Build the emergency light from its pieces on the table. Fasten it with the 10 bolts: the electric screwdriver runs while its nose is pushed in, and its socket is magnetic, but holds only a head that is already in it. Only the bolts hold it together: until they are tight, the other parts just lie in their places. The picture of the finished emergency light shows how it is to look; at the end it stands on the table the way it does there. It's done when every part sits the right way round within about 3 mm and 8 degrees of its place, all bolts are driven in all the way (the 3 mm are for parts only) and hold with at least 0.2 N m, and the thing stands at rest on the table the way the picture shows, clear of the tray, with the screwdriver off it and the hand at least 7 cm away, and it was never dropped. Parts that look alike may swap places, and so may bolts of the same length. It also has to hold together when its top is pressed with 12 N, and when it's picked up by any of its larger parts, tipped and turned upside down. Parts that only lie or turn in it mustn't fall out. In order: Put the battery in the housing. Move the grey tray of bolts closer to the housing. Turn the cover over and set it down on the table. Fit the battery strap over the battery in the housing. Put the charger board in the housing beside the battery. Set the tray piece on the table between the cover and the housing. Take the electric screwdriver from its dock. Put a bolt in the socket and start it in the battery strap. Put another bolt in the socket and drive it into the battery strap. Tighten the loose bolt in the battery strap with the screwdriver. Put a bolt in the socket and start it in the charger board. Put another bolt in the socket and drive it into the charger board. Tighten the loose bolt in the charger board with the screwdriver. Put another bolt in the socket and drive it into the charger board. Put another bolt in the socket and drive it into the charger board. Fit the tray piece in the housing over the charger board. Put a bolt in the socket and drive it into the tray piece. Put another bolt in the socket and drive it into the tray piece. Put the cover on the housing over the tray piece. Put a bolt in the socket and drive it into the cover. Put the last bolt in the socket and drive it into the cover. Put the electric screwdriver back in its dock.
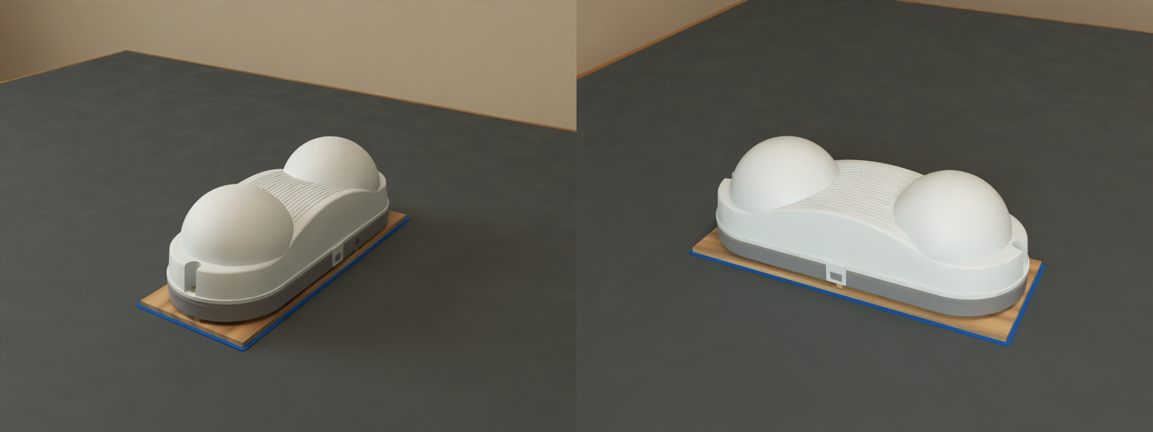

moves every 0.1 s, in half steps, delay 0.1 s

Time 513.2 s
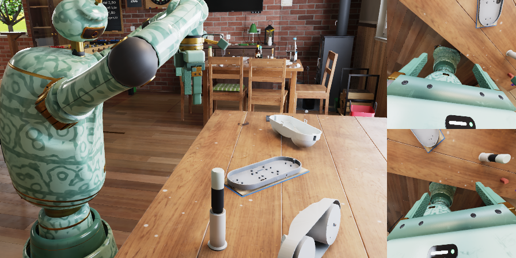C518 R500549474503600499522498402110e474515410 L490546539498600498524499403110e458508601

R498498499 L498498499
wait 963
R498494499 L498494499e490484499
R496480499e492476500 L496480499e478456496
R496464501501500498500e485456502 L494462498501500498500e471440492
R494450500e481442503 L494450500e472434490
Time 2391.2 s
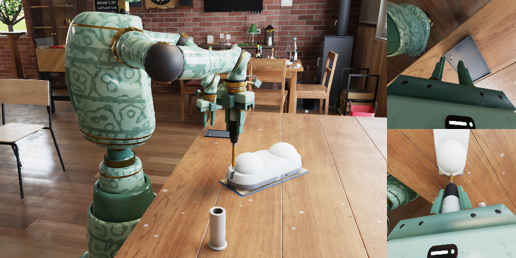C518 R532582497503600501572498431030e485520443 L514618627497600506588499548031e484525674

hold
hold
hold
hold
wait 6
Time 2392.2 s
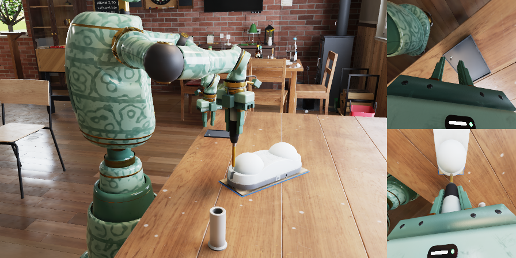C518 R532582497503600501572498431030e485520443 L514618627498600506588499548031e484525674

hold
hold
hold
hold
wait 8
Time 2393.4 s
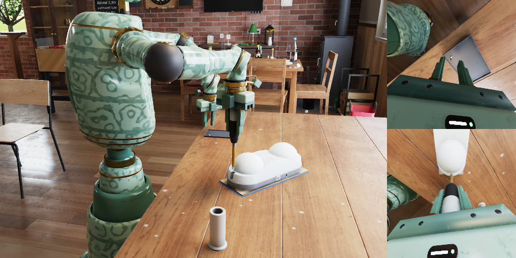C518 R532582497503600501572498431030e485520443 L514618627497600506588499548031e484525674

hold
hold
hold
hold
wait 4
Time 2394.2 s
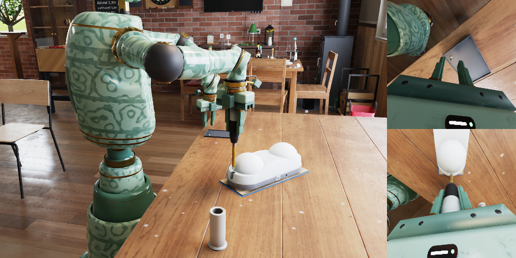C518 R532582497503600501572498431030e485520443 L514618627497600506588499548031e484525674

hold
hold
hold
hold
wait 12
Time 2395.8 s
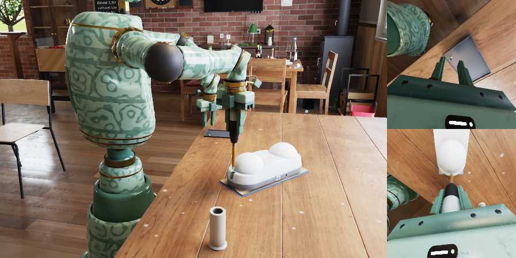C518 R532582497503600501572498431030e485520443 L514618627497600506588499548031e484525674

hold
hold
hold
hold
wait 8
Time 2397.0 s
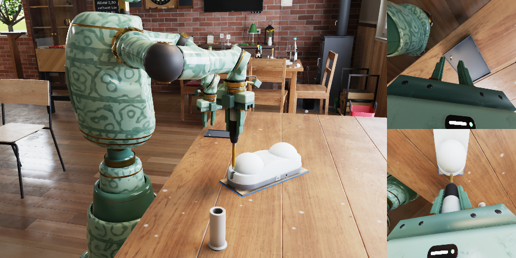C518 R532582497503600501572498431030e485520443 L514618627497600506588499548031e484525674

hold
hold
hold
hold
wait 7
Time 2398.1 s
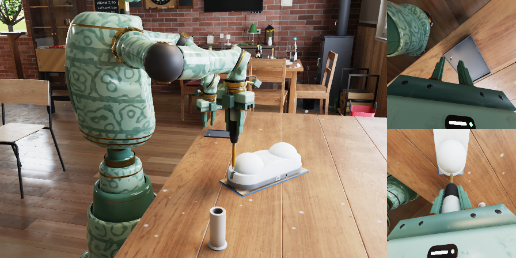C518 R532582497503600501572498431030e485520443 L514618627497600506588499548031e484525674

hold
hold
hold
hold
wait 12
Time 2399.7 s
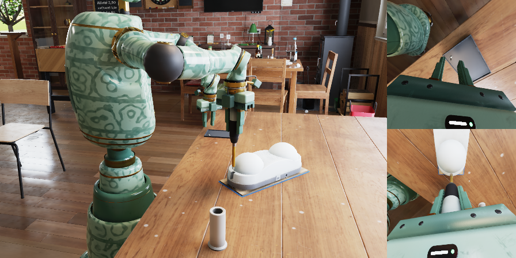C518 R532582497503600501572498431030e485520443 L514618627497600506588499548031e484525674

hold
hold
hold
hold
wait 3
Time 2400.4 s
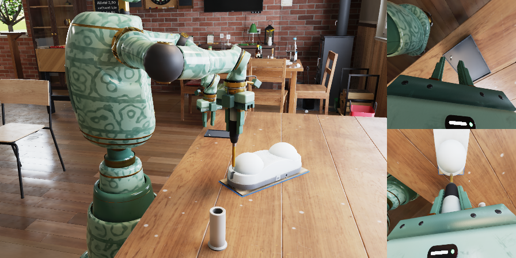C518 R532582497503600501572498431030e485520443 L514618627497600506588499548031e484525674

hold
hold
hold
hold
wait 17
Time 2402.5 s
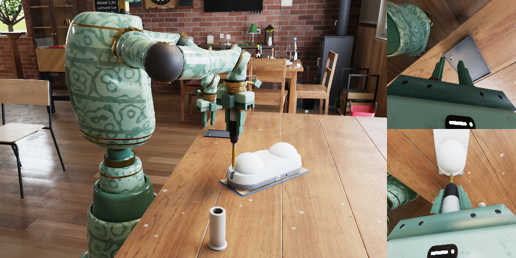C518 R532582497503600501572498431030e485520443 L514618627497600506588499548031e484525674

hold
hold
hold
hold
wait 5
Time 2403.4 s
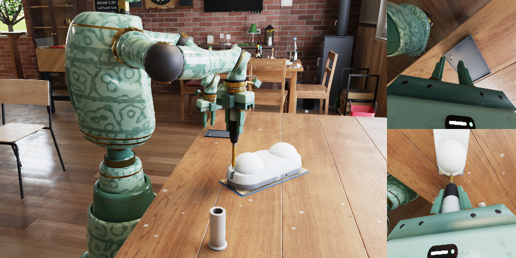C518 R532582497503600501572498431030e485520443 L514618627497600506588499548031e484525674

hold
hold
hold
hold
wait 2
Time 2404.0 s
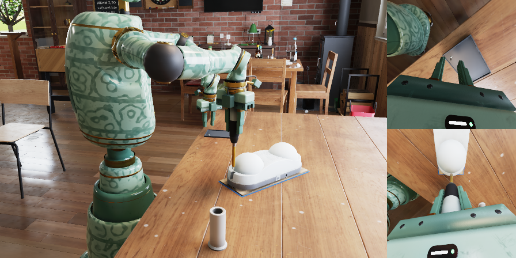C518 R532582497503600501572498431030e485520443 L514618627497600506588499548031e484525674

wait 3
R498504499
R498510501
R499516502
R499520502
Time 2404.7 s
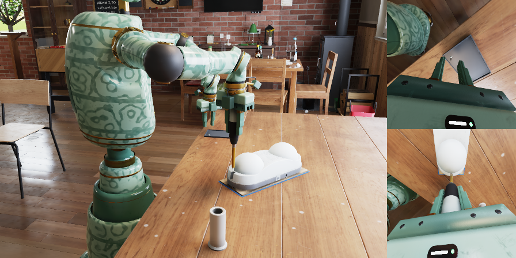C518 R532583497503600501572498431030e485520443 L514618627498600506588499548031e484525674

R499518502
R498514499
R498508499
R498504499
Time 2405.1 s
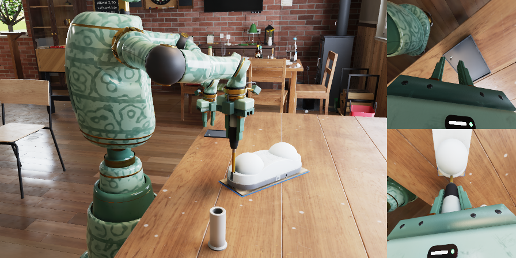C518 R532588498503600501572498431030e485521443 L514618627497600506588499548031e484525674

hold
hold
hold
hold
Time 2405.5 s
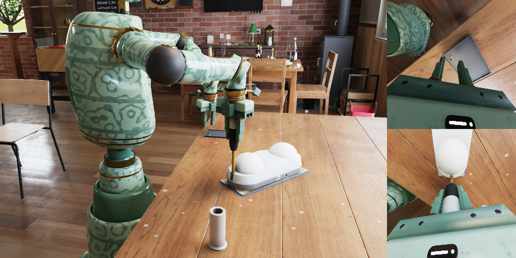C518 R532589498503600501572498431030e485521443 L514618627498600506588499548031e484525674

hold
hold
hold
hold
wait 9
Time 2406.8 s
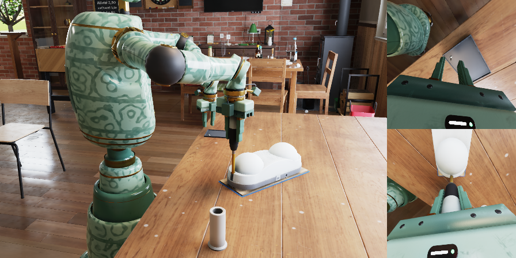C518 R532588498503600501572498431030e485521443 L514618627497600506588499548031e484525674

hold
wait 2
R499498502 L498500499501502502480
R499502502 L499506502507502504500
R500506500 L499510502515502506500
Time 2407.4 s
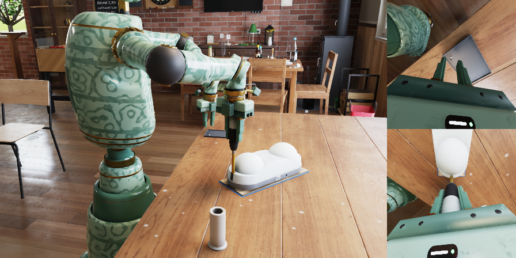C518 R532589498503600501572498431030e486521443 L514618627496600507588500547012e484525673

R498508499 L499514502522504510500e523516456
R498506499 L499518502527504514500e523526446
R498504501 L498520501531504515500
L498518501530506512500e522530438
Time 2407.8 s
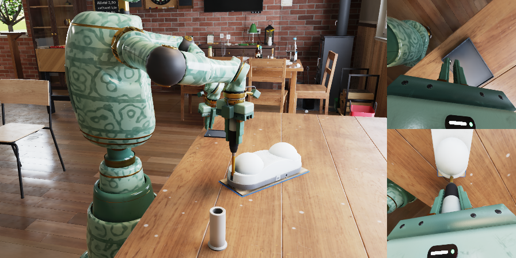C518 R532590498503600501572498431030e486522444 L514622627488596524589500545011e488529665

R498500499 L499516502526506511500e512538451
R500500500 L500516500520504510500e504542462
L500516500511502505500
R499498502 L500516500e496524493
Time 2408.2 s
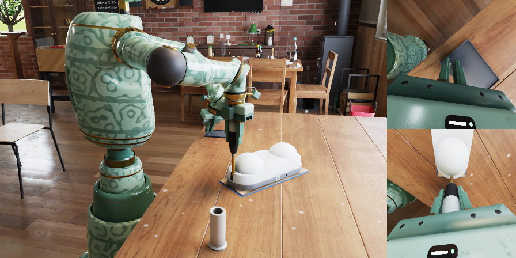C518 R532591498503600501572498431030e486522444 L514626627482590540591500542011e491536654

L499512502502500499500
L499508502
R498498499 L500504500
hold
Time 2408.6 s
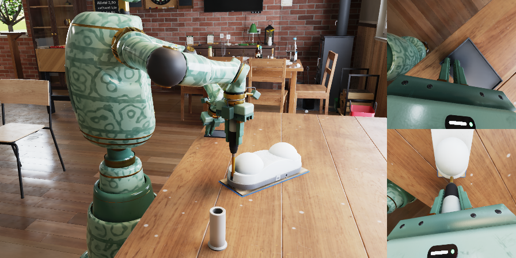C518 R532591498503600501572498431030e486522444 L514628627482589542591499542011e491540652

R498500499 L498502499
R498502499
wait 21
R500500500
R500496500
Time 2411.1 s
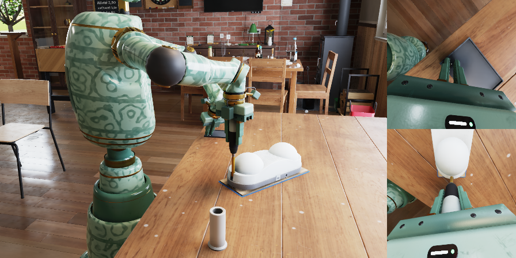C518 R532591498504600501572498431030e486522444 L514628627482589542591499542011e491540652

R500494500
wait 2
R498498499
hold
R500500500
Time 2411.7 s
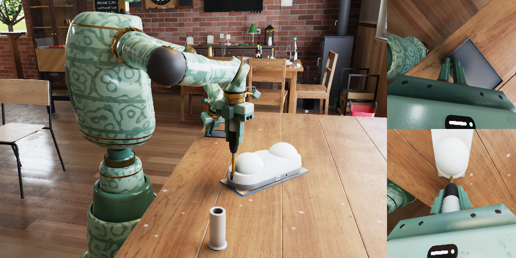C518 R532591498503600501572498431030e486522444 L514628627482589542591499542011e491540652

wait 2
R500498500
hold
R498498501
hold
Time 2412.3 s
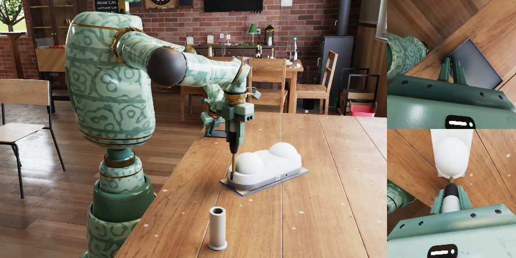C518 R532591498503600501572498431030e486522444 L514628627482589542591499542011e491540652

R496498499
hold
hold
R501498498
hold
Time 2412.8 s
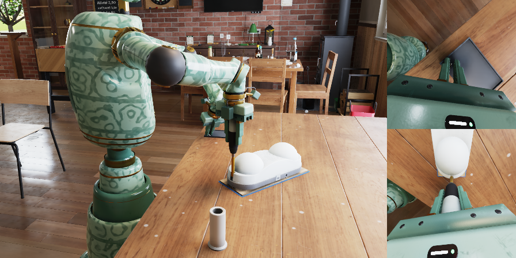C518 R531591498503600501572498431030e486522443 L514628627482589542591499542011e491540652

R500500500
R499502502
hold
hold
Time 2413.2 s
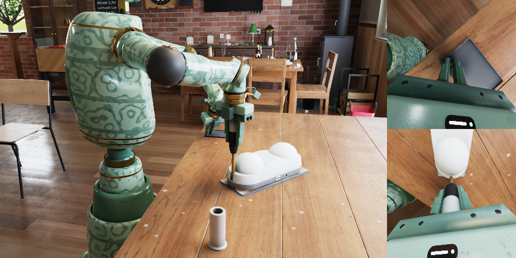C518 R532591498503600501572498431030e486522444 L514628627482589542591499542011e491540652

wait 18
R499498502
R499496502
R500494500
hold
hold
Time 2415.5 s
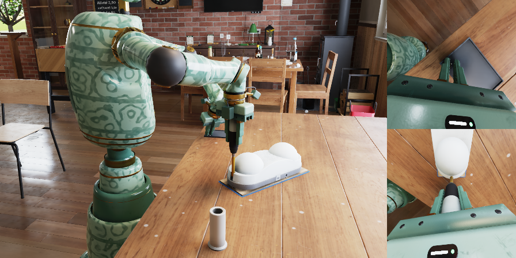C518 R532591498503600501572498431030e486522444 L514628627482589542591499542011e491540652

hold
R500500500
hold
R499500502
hold
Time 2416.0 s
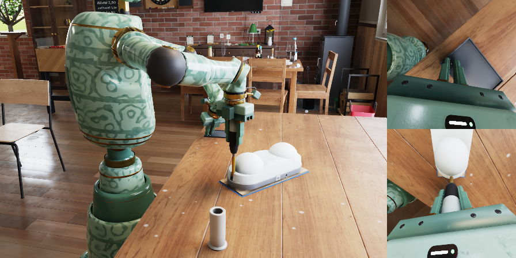C518 R532591498503600501572498431030e486522444 L514628627482589542591499542011e491540652

R498498501
hold
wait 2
R501498498
hold
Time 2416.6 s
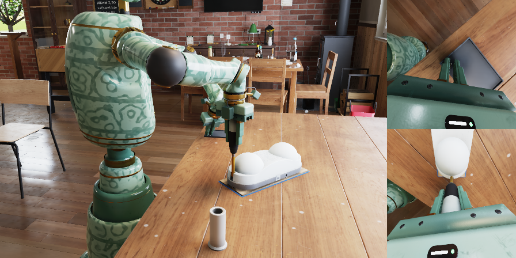C518 R532591498503600501572498431030e486522444 L514628627482589542591499542011e491540652

R500498500
hold
R499498502
hold
R498498501
hold
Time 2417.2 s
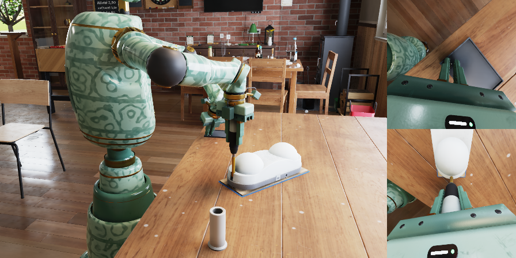C518 R532591498503600501572498431030e486522444 L514628627482589542591499542011e491540652

R498498499
R501500498
hold
R500500500
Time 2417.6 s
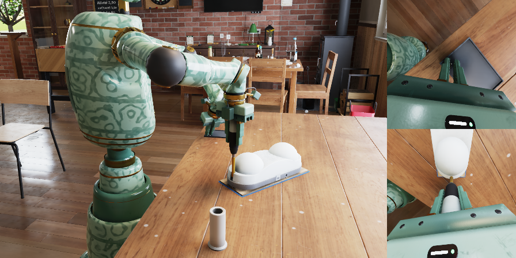C518 R532591498503600501572498431030e486522444 L514628627482589542591499542011e491540652

hold
hold
hold
hold
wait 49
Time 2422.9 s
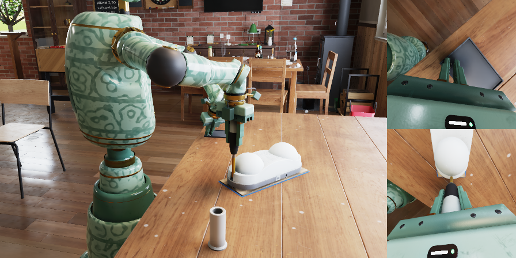C518 R532592498503600501572498431030e486522444 L514628627482589542591499542011e491540652

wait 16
R498500501
R498502501
hold
R500500500
hold
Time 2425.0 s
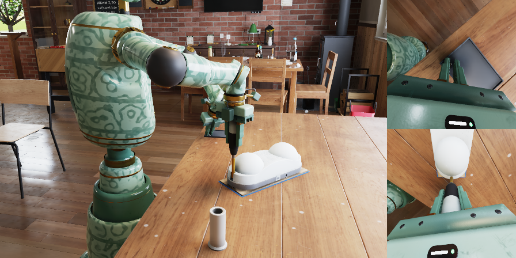C518 R532592498503600501572498431030e486523444 L514628627482589542591499542011e491540652

hold
hold
R499498502
hold
R498498501
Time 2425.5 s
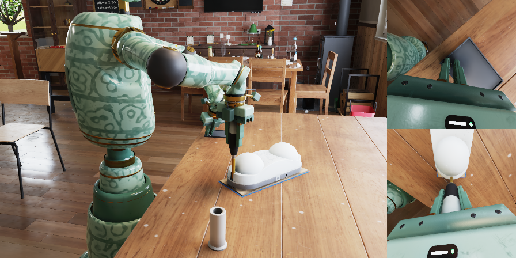C518 R532593498503600500572498431030e486523444 L514628627482589542591499542011e491540652

hold
hold
R498500499
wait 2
R500498500
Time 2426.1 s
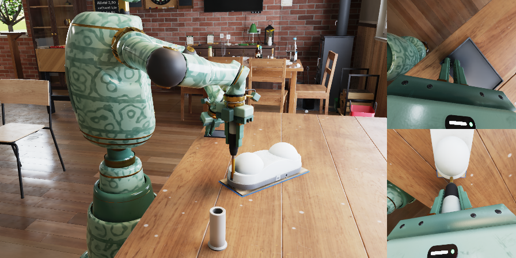C518 R532593498504600501572498431030e486523444 L514628627482589542591499542011e491540652

hold
hold
R499500502
hold
hold
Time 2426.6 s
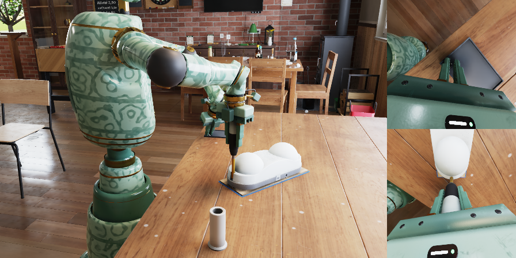C518 R532593498503600501572498431030e486523444 L514628627482589542591499542011e491540652

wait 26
R500504500
R499506502 L500500500500500500496
R499508502
R500508500
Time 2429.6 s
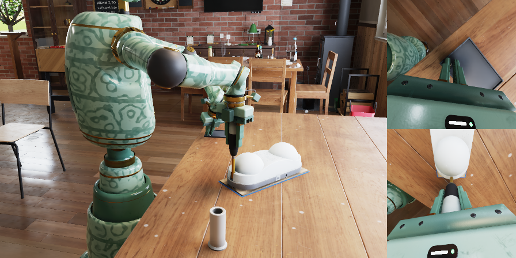C518 R532593498503600500572498431030e486523444 L514628627482589542591499542006e491540652

R498510499
hold
R500508500 L500500500500500500497
R500508500
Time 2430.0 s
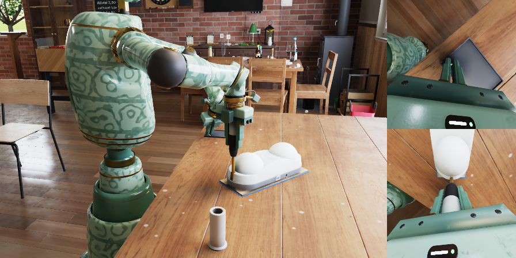C518 R532594498503600500572498431030e486523444 L514628627482589542591499542006e491540652

R500510500
L499500502
R500512500 L499498504
L502498509
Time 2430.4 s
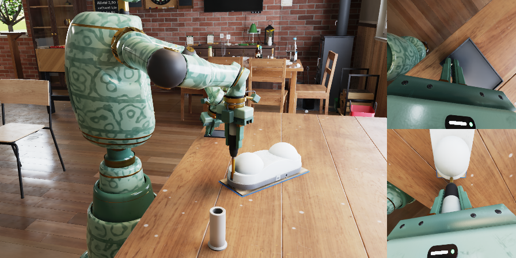C518 R532594498503600500572498431030e487523444 L514628628482589542591499542006e491540652

R500514500 L503498513
L504498516
L506498516
L506500514
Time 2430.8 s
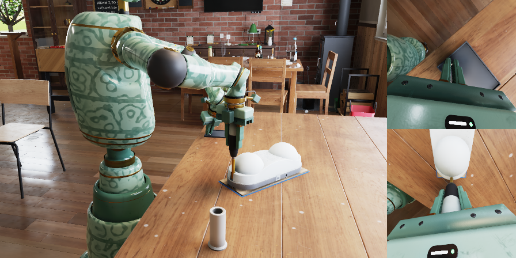C518 R532594498503600500572498431030e487523444 L515628630482589542591499542006e490540654

L504502509
L501502504500500500504
hold
hold
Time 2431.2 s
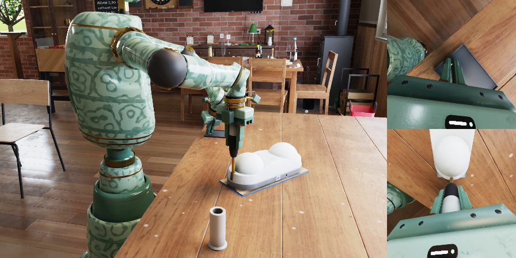C518 R532594498503600500572498431030e487524444 L515628632482589542591499542010e490540655

hold
hold
hold
hold
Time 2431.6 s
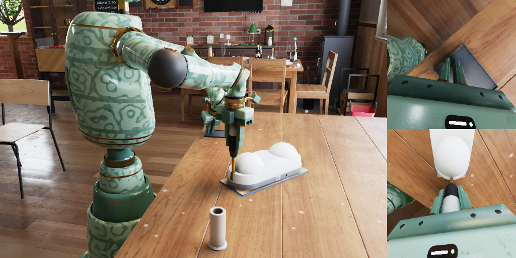C518 R532594498503600500572498431030e487524444 L515628632482589542591499542010e490540655

hold
L500498500
L500494500
L501488498496498499500
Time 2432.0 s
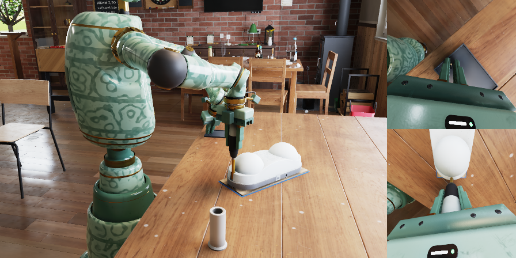C518 R532595498503600500572498431030e487524444 L515628632482589542591499542010e490540655

L502482494489494495500
L504480495482490489500
L504482495477488485500
L505484491473486484520
